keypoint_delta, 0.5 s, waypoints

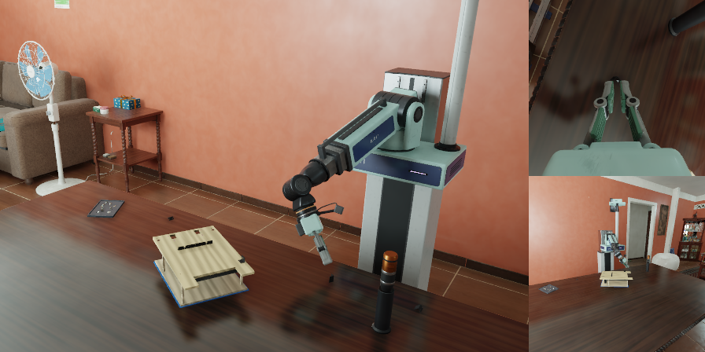R 201 732 1296, 39 79 -46, -18 -42 -89, 10. Base. Camera 792, 1 35 94, 100 -3 0

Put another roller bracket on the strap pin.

R492492471490515531534509545
